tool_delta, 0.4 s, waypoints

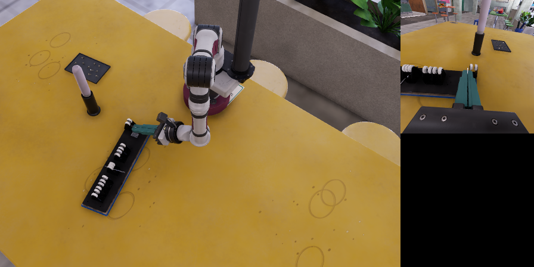R -206 1053 657, -85 40 33, 37 0 93, 0. Camera 1875, 0 85 52, 100 0 0

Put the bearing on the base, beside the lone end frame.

R497505506500499500500
